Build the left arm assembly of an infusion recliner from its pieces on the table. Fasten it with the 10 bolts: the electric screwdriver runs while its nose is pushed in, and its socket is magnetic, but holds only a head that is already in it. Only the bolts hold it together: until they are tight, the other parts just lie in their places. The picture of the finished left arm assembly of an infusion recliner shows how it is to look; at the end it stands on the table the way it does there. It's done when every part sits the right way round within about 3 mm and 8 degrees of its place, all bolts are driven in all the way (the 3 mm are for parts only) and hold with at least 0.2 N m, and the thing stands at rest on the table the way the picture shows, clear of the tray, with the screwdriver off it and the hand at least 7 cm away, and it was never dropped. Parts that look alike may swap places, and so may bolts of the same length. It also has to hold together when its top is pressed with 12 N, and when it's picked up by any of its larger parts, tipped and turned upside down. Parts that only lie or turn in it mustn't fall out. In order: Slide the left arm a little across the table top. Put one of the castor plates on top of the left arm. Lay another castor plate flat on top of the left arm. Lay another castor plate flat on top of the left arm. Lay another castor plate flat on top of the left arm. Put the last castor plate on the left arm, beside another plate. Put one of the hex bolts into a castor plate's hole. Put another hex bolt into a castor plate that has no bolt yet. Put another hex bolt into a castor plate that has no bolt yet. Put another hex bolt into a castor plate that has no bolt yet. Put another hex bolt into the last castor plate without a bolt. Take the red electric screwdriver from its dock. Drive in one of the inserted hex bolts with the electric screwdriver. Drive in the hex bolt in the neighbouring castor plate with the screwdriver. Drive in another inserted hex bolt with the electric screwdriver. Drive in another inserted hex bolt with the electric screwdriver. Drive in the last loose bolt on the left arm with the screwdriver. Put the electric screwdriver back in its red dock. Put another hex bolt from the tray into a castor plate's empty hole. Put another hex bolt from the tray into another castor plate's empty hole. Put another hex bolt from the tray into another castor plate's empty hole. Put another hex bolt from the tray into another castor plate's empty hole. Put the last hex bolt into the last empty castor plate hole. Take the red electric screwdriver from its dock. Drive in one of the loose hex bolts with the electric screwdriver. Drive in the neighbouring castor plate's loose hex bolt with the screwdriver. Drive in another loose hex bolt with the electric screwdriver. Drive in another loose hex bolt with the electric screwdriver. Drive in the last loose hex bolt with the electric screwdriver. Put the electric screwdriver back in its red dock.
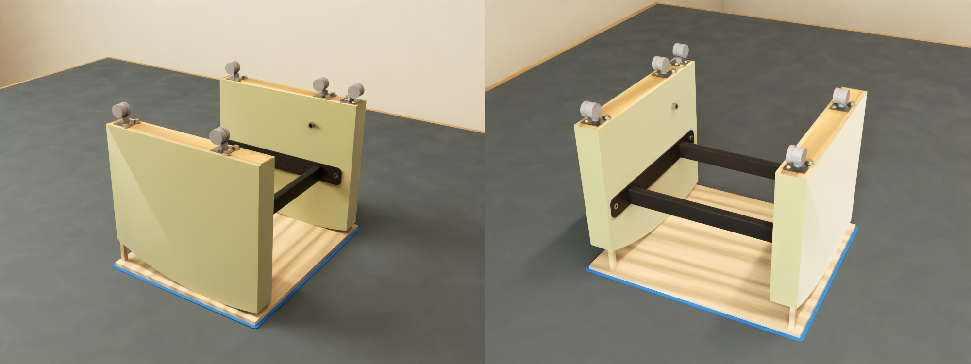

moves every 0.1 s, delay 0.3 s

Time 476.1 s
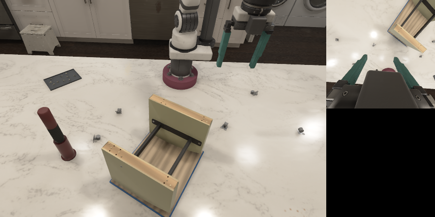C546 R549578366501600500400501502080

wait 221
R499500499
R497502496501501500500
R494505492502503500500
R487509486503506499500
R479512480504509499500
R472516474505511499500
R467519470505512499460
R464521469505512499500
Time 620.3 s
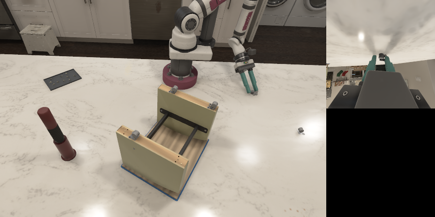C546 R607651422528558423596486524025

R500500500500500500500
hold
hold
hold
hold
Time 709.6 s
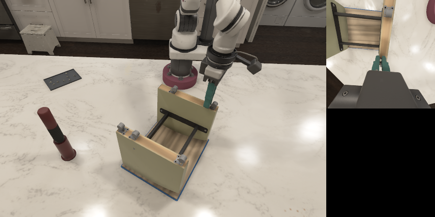C546 R533606355500600500552500585006

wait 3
R500500501
R500501501
R499501500
hold
R498502499
R499502499
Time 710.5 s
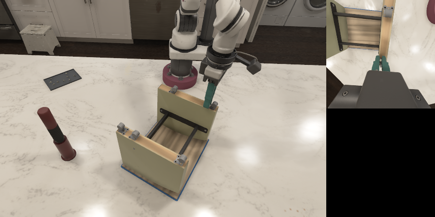C546 R533607355500600500552500585006

R500502500
hold
hold
hold
hold
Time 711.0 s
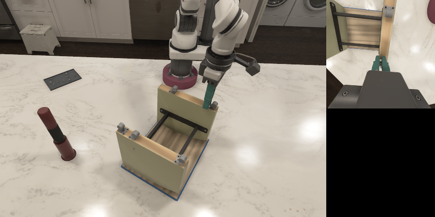C546 R533607355500600500552500585006

hold
hold
hold
hold
hold
R500501500
hold
R500501500
hold
R500501500
hold
R500501500
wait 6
R500501500500500500514
R500501500500500500509
hold
R500501500
hold
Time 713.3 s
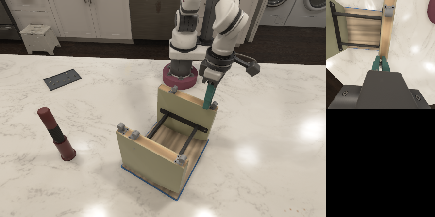C546 R533608355500600500552500585006

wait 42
R500498500
R499492500
R494483503500501500500
R487476508500504500500
R477476514500510500500
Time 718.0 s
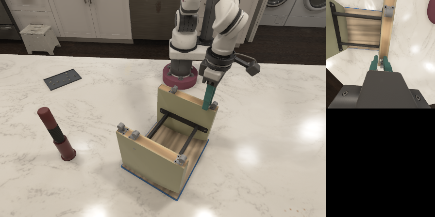C546 R533607355500600500552500585015

R465483520500517501500
R457492524500522501500
R454499526501524501500
R453503527501525501500
R453505527501525501500
